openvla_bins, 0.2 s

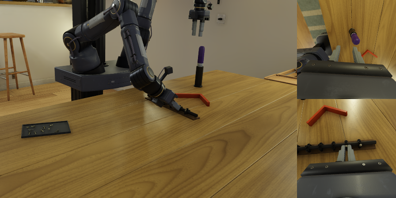R 111 30 1153, 60 49 64, 59 27 -76, 7. L 261 -350 1531, -6 95 30, 58 28 -76, 38. Base. Camera 397, 5 -95 -30

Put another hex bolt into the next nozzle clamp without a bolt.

128 128 128 128 127 130 49 128 128 128 128 128 128 89 128 128 128
